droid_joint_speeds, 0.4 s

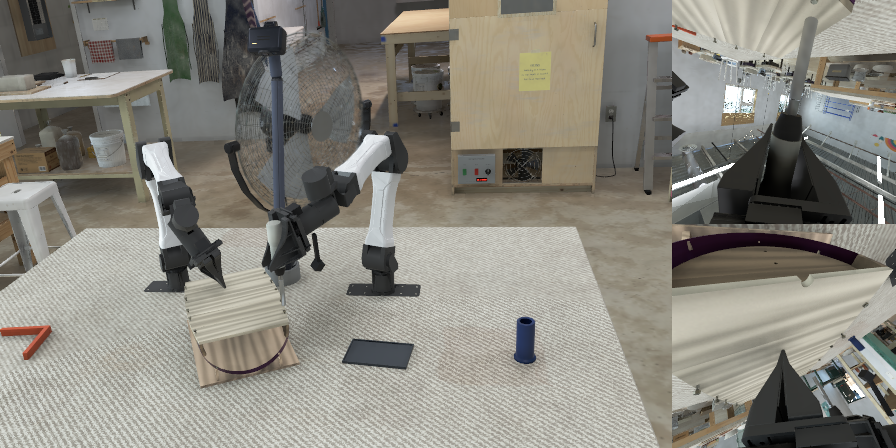R joints 35 -10 118 39 69 1, 284 -67 129, 21 59 -78, -68 66 31, 0. L joints 20 -19 123 3 67 -7, 412 106 245, 70 -67 -27, 69 72 0, 29. Camera 1658 535 852, -91 -20 -37, -18 98 -8

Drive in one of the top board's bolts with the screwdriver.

[0.00, 0.00, 0.00, 0.00, 0.00, 0.00, 1.00, -0.01, 0.01, 0.04, -0.04, -0.03, -0.01, 0.74]
